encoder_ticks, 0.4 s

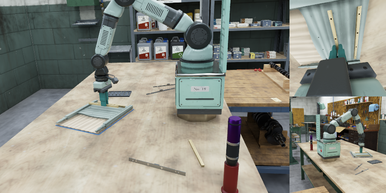R joints -4 54 -1 106 4 21 17, 464 -9 814, 0 0 -100, -30 -95 0, 8. Camera 81 1213 1284, 13 -93 -33, -99 -12 -5
2006,2657,2031,3253,2088,2284,2238,8

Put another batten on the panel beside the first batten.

2003,2672,2026,3248,2102,2271,2257,5
